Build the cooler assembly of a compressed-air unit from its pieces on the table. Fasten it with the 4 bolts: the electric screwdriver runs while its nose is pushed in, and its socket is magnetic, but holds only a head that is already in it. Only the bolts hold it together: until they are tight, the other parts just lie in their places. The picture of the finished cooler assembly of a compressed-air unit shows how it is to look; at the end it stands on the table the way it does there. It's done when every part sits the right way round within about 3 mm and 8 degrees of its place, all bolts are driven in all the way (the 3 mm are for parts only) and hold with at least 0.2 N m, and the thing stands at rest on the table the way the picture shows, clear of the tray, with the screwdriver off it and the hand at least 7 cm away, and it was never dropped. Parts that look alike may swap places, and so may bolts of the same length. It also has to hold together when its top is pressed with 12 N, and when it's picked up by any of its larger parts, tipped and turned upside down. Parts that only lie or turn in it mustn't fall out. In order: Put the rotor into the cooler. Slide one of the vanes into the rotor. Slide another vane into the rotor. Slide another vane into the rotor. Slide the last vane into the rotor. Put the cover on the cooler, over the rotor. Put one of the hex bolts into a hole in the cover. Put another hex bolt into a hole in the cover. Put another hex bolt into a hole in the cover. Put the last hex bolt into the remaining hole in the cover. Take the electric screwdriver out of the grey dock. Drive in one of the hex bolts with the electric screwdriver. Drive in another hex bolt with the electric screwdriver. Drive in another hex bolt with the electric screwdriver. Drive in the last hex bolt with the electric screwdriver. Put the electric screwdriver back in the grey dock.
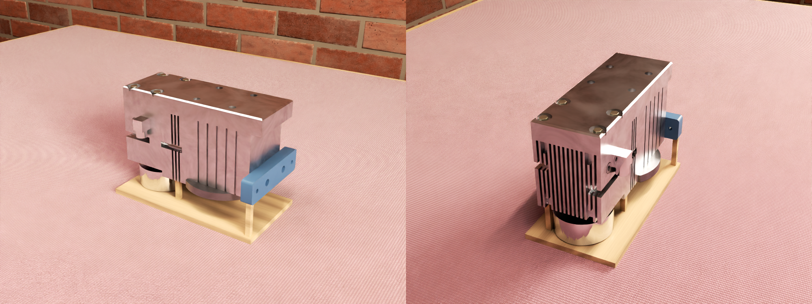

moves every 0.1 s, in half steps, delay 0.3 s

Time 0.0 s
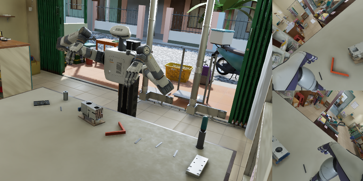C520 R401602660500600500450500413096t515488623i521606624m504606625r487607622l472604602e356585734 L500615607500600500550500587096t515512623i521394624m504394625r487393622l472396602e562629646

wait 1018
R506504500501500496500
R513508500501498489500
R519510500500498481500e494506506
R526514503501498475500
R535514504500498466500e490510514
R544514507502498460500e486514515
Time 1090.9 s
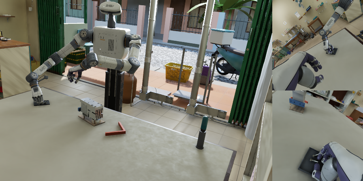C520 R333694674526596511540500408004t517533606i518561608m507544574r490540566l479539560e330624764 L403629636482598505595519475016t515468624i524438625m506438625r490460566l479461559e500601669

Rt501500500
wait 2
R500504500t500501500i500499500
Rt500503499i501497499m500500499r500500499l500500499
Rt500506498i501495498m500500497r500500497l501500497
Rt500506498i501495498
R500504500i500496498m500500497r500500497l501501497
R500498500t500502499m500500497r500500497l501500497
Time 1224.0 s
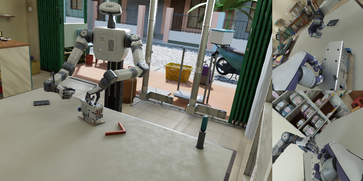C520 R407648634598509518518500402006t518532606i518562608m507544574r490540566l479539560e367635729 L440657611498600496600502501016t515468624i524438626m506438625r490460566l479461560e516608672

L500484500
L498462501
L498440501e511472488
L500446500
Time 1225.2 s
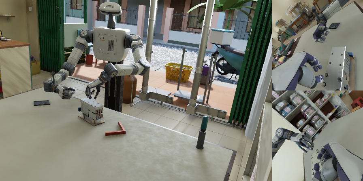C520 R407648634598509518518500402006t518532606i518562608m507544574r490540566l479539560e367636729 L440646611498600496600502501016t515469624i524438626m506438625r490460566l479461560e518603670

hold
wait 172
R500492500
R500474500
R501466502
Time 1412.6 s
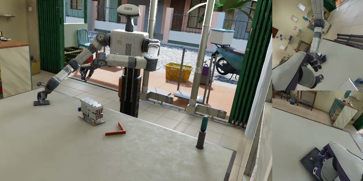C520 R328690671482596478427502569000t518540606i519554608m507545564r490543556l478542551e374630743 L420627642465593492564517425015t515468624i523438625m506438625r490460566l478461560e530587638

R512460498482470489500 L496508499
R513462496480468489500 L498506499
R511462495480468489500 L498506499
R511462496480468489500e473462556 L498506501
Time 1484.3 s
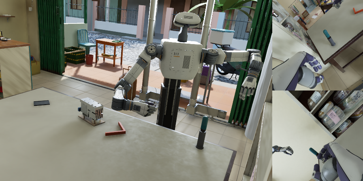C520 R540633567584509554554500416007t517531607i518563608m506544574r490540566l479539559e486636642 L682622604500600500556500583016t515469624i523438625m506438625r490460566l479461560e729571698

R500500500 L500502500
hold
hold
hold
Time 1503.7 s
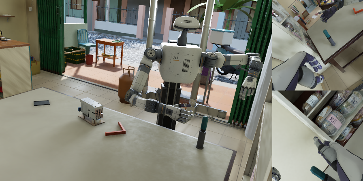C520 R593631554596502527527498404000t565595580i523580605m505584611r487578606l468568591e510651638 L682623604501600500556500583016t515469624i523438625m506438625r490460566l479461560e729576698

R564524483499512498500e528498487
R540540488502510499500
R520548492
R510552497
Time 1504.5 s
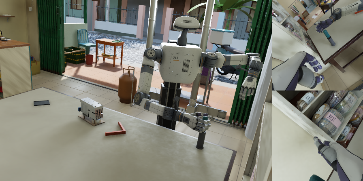C520 R613642548599500515515498401000t565595580i523580605m505584611r487578606l468568591e523654637 L682623604500600500556500583016t515469624i523438625m506438625r490460566l479461560e729576698

hold
R500500500
hold
hold
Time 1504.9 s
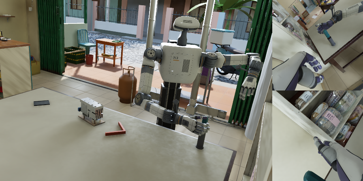C520 R613645548599500515515498401000t565595580i523580605m505584611r487578606l468568591e525655639 L682623604500600500556500583016t515469624i523438625m506438625r490460566l479461560e729576698

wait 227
R502500501
R506500506
R515500514499500498500
R522500523
R530500530
R534500536
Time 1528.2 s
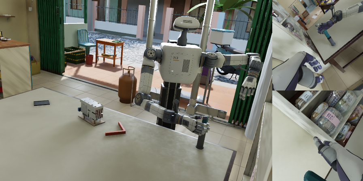C520 R614645549599500514514498401000t565595580i523580605m505584611r487578606l468568591e525656639 L682623604500600500556500583016t515469624i523438625m506438625r490460566l479461560e729576698

R535500538
R530500537
R523500533e489506512
R516502531
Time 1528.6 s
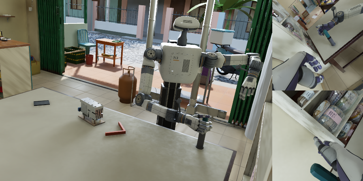C520 R619645554599500514514498401000t565595580i523580605m505584611r487578606l468568591e526657642 L682623604500600500556500583016t515469624i523438625m506438625r490460566l479461560e729576698

R508500527e476500505
R503500522e475496501
R500500515
R499500511
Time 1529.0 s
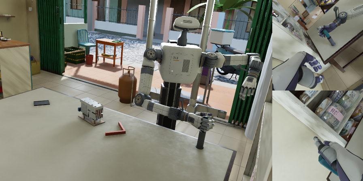C520 R624645562599500514514498401000t565595580i523580605m505584611r487578606l468568591e525659645 L682623604500600500556500583016t515469624i523438625m506438625r490460566l479461560e729576698

R500500506
hold
hold
Ri500487493m500485492r501487492
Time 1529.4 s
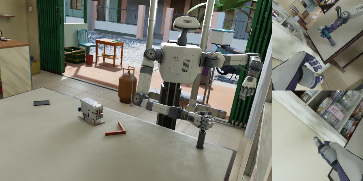C520 R624645565599500514514498401000t565595580i523580605m505584611r487578606l468569591e521658645 L682623604500600500556500583016t515469624i523438625m506438625r490460566l479461560e729576698

hold
Ri499488492m500487491r500487492
Ri499490491m500489490r500489490
Ri500491491m500490490r500491490
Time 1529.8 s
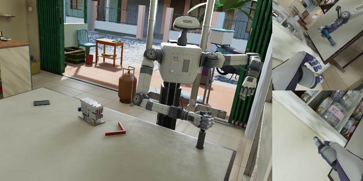C520 R624645565599500515515498401000t565595580i523577603m505580609r487575604l468569591e521658645 L682623604500600500556500583016t515469624i523438625m506438625r490460566l479461560e729576698

Ri500492490m500491489r500492489
Ri500497496m500493489r500501501
R501500498i500501502m501493488
R505502494500502500500i500499499m500500499r501500499l501495496
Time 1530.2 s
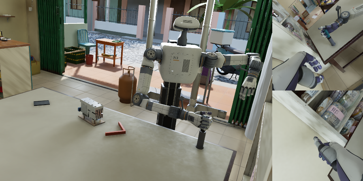C520 R624645565599500515515498401000t565595580i523560590m505561594r488557590l468569591e521658645 L682623604500600500556500583016t515469624i523438625m506438625r490460566l479461560e729576698

R506500494t499501500i500499499m500499499r501499498
R506500494t497502500m500500499l501496497
Rt495503499i500499498m500499498r500498498l501497498
Ri500498498m500499498l501497498
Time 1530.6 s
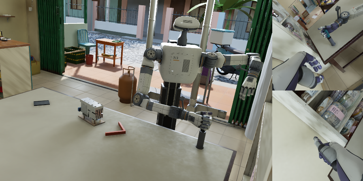C520 R625645565599500514514498401000t565595580i522559589m505555585r488558590l468567590e522658645 L682623604500600500556500583016t515469624i523438625m506438625r490460566l479461560e729576698

Rt496502499i500499498m500499498r500498498l500497498
Rt496501499i500499498r500499498l500497498
Rt496501499i500499498m500499498r500499498
Rt497501499
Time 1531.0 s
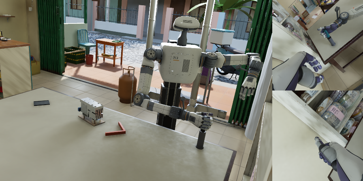C520 R626645564599500514514498401000t560598579i522557586m505554585r488555587l469562586e523658644 L682623604500600500556500583016t515469624i523438625m506438625r490460566l479461560e729576698

Rt498501500i500499498m500499498
Rt498501500r500499499
Ri500499498m500499498
hold
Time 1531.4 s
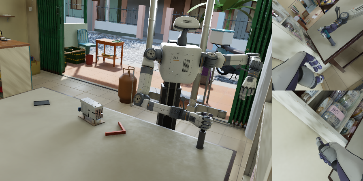C520 R626645564599500514514497401000t556599578i522555584m505552584r488554586l469560585e523658644 L682623604500600500556500583016t515469624i523438625m506438625r490460566l479461560e729576698

Rm500499498r500499498
Ri500499498
hold
Rm500499498
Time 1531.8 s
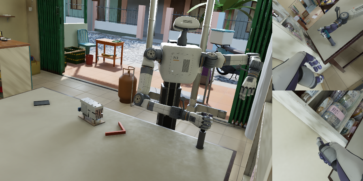C520 R626645564599500514514497401000t554600578i522554583m505551583r488553586l469560585e523658644 L682623604500600500556500583016t515469624i523438625m506438625r490460566l479461560e729576698

Ri500499498
hold
Rm500499498r500499499
Ri500499498
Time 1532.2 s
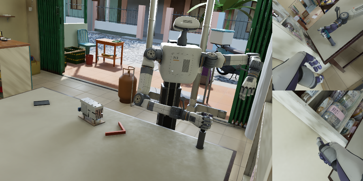C520 R626645564599500514514497401000t554600578i522554583m505550583r488553585l469560585e523658644 L682623604500600500556500583016t515469624i523438625m506438625r490460566l479461560e729576698

hold
Rm500499498r500499498
Rm500500498l500497498
Ri500499497r500499497
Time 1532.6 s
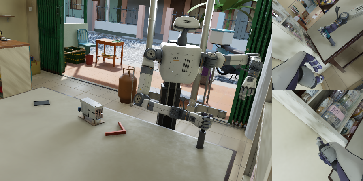C520 R626645564599500514514497401000t554600578i522553582m505549582r488552585l469560585e523658644 L682623604500600500556500583016t515469624i523438625m506438625r490460566l479461560e729576698

R502500499m500500497r500499497l501497498
R502498499m500499497r500499498l501499499
R504496499i500499497r500499498
R503494497m500499497r500499498l500499499
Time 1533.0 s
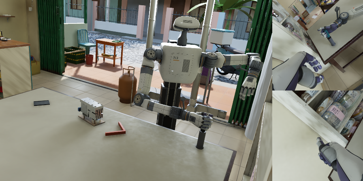C520 R626645564599500514514497401000t554600578i522552582m505549582r488551584l469558584e523658644 L682623604500600500556500583016t515469624i523438625m506438625r490460566l479461560e729576698

R505490496i500499497r500499498
R503484497m500499497r500499498
R501478498i500499497r500499498l500499499
R501470498m500499497r500499498e485486479
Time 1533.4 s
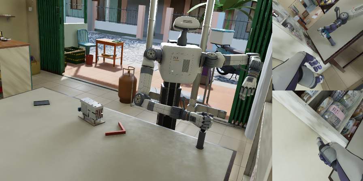C520 R627645563599500514514497401000t554600578i522551581m505547580r488550583l470558583e524658644 L682623604500600500556500583016t515469624i523438625m506438625r490460566l479461560e729576698

R501460498i500499497m500499497r500499498
R500452500r500499498l500499499
R499448502i500499497m500499497r500499498
R499440502m500500497r500499498
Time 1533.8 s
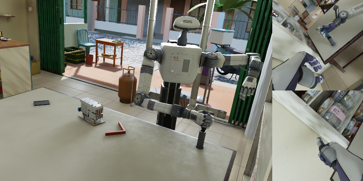C520 R627641563599500514514498401000t554600578i522549580m505546579r488549582l470557583e522656641 L682623604500600500556500583016t515469624i523438625m506438625r490460566l479461560e729576698

R499434502i500499497m500500496r500499498l500499499
R501432502m500500496r500499498e505490484
R500432500i500499497
R498434499m500500496r500499498
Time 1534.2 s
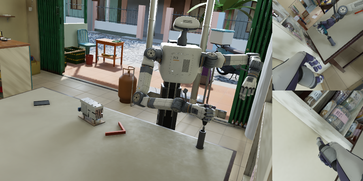C520 R627629563599500514514498401000t554600578i522548579m505544578r488547581l470556582e521654637 L682623604500600500556500583016t515469624i523438625m506438625r490460566l479461560e729576698

R494438500
R485446505i500499497m500500496r500499498l500499499
R473456508r500499498
R455470512m500500496r500499497e460492500
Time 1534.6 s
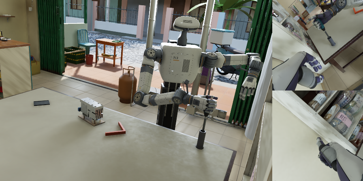C520 R627617563599500514514498401000t554600578i522547579m505543577r488546580l470556582e523652635 L682623604500600500556500583016t515469624i523438625m506438625r490460566l479461560e729576698

R440482514i500499497m500500496
R428490518l501499499
R425492521499502502500i500500497m500500496r500499497
R419494523499504502500i500500496
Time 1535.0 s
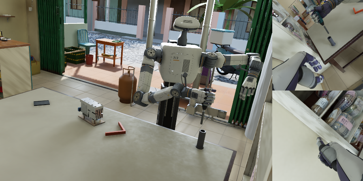C520 R622608564599500514514498401000t554600578i522546578m505542576r488545579l470555581e520651633 L682623604500600500556500583016t515469624i523438625m506438625r490460566l479461560e729576698

R415498524500506500500m500500496l500499499
R410500521500508500500
R406500521498510501500i500500496m500500496r500499497
R406500521498510501500l500499499
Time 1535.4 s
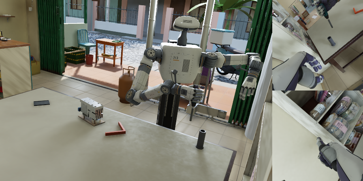C520 R604606569599500511511498401000t554600578i522545577m505541575r488543578l471554581e503651641 L682623604500600500556500583016t515469624i523438625m506438625r490460566l479461560e729576698

R406500521498510501500m500500496
R408498522498508501500i500500496
R406496522500508500500m500500496r500499497l500499499
R406496522500510500500
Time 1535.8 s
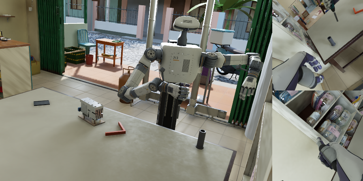C520 R587606572600500505505497400000t554600578i522544576m505540574r488542577l470553580e492650650 L682623604500600500556500583016t515469624i523438625m506438625r490460566l479461560e729576698

R408498522498510501500i501500496m500501496
R409500524498510501500m500501496l500499499
R409500524500510500500
R410500526500510500500i500500496m500501496
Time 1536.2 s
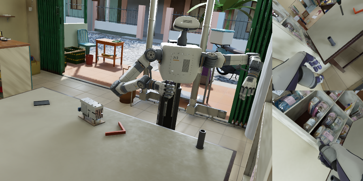C520 R565606577600500496496497400000t554600578i521543576m505539573r488541576l470552580e473642667 L682623604500600500556500583016t515469624i523438625m506438625r490460566l479461560e729576698

R409500524498510501500r500499497e492498578
R408502522498510501500m500501496l500499499
R406502521500510500500
R405502519500510500500m500501496
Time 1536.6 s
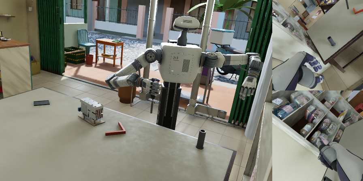C520 R546606582599500489489497401000t554600578i522542575m505538573r488541576l470551579e466637683 L682623604500600500556500583016t515469624i523438625m506438625r490460566l479461560e729576698

R403500519500510500500i500500496r500500497
R405498519498510501500m500501496
R405498519500510500500l501499499
R407500518500510500500m500501496r500500497
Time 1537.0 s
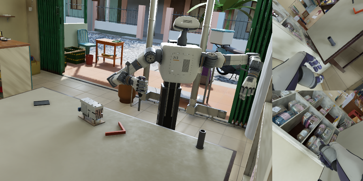C520 R529606585598499482482496402000t554600578i522542575m505538572r488540575l470550579e469639693 L682623604500600500556500583016t515469624i523438625m506438625r490460566l479461560e729576698

R408500520500510500500i500500496
R408500520498510501500m500501495r500500497l500499499
R408500520500512500500
R408500522500510500500r500500497e501496516
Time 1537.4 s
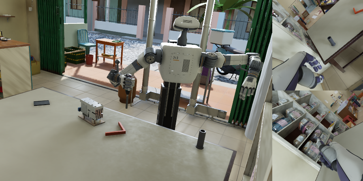C520 R510606589597499475475496403000t554600578i522541574m505537571r488539575l471550579e473641700 L682623604500600500556500583016t515469624i523438625m506438625r490460566l479461560e729576698

R411500523500510500500l500499499
R417500521499508502500r500500497
R424502519501506502500i500500496
R436504516500504500500m500501495r500500497l500499499
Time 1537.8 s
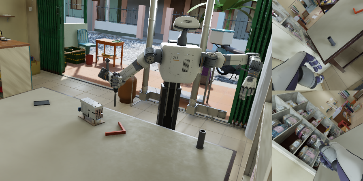C520 R490606593595498467467496406000t554600578i522541574m505536571r489539574l471549578e475642704 L682623604500600500556500583016t515469624i523438625m506438625r490460566l479461560e729576698

R443504513
R452508513r500500497
R455508512l500499499
R459510510r500500497
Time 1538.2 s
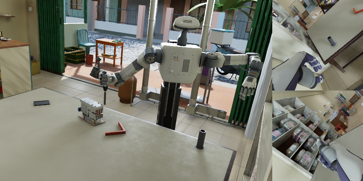C520 R474606597593498463463495407000t554600578i522540573m505536570r489538574l471548578e474642705 L682623604500600500556500583016t515469624i523438625m506438625r490460566l479461560e729576698

R464508507i500501496m500501495e486490496
R474506504l500499499
R482502503501500502500r500500497
Ri500501496
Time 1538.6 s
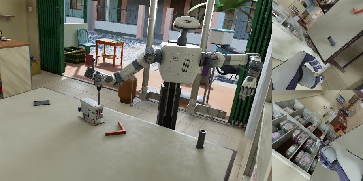C520 R464608599593498463463495407000t554600578i522540573m505535569r489538573l471547578e473641703 L682623604500600500556500583016t515469624i523438625m506438625r490460566l479461560e729576698

Rl500499499
Rm500502495r500500497
Ri500501496
R500500500l500499498
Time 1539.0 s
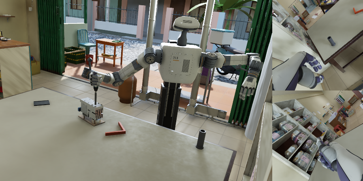C520 R460609600593498463463495407000t554600578i522539572m505535569r489537573l471546577e471640702 L682623604500600500556500583016t515469624i523438625m506438625r490460566l479461560e729576698

Rr500500497
Ri500501496
Rm500502495
Rr500500497
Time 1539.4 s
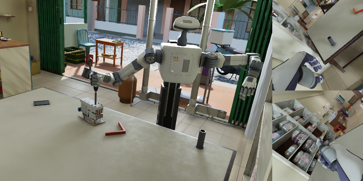C520 R460609600593498463463495407000t554600578i522539572m505534568r489537572l471545577e471640702 L682623604500600500556500583016t515469624i523438625m506438625r490460566l479461560e729576698

Ri500501496
Rt502499500
Rt505498501r500500497
Rt506497501
hold
Rt501500500i500501496r500500496
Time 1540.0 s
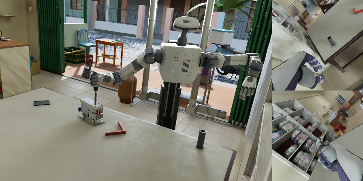C520 R460609600593498463463495407000t555600578i522539572m505534568r489536572l471545576e472640702 L682623604500600500556500583016t515469624i523438625m506438625r490460566l479461560e729576698

Rt498501500
Rt496502499m500502495
Rt496502499
hold
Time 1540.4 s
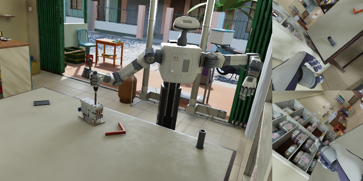C520 R460609600593498463463495407000t560598579i522538571m505534568r489536571l471545576e472640702 L682623604500600500556500583016t515469624i523438625m506438625r490460566l479461560e729576698

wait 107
R500500500
R500506500
R500510500
R502514499
R502514499
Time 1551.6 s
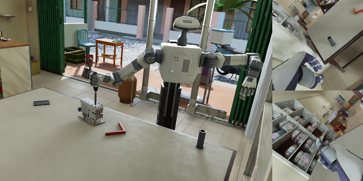C520 R460610600593498463463495407000t556600578i522538571m505534567r489535571l471545576e472640702 L682623604500600500556500583016t515469624i523438625m506438625r490460566l479461560e729576698

R500512500
R500512500
R500514500
R500516500t502499501l500499499
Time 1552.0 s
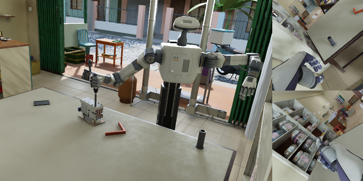C520 R460613599593498463463495407000t556600578i522538571m505534567r489535571l471545576e473641702 L682623604500600500556500583016t515469624i523438625m506438625r490460566l479461560e729576698

Rt504498501
R498512499t507497501i500501496
Rt506497501
R498512501m500502495l500499498
